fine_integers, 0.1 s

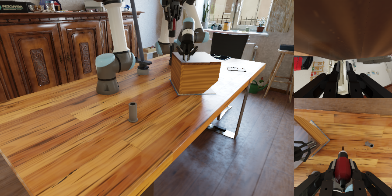R 466 -319 420, 0 0 -100, 6 -100 0, 30. L 454 -132 232, 39 -69 -62, 89 45 6, 13. Camera 989 -1130 489, -58 69 -43, 76 64 1
46560,-31944,41971,-31386,-974,2,3042,45379,-13201,23208,12269,19330,-5286,1320

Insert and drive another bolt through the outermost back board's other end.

46561,-31955,42057,-31381,-972,16,1996,45379,-13200,23217,12262,19322,-5293,1319
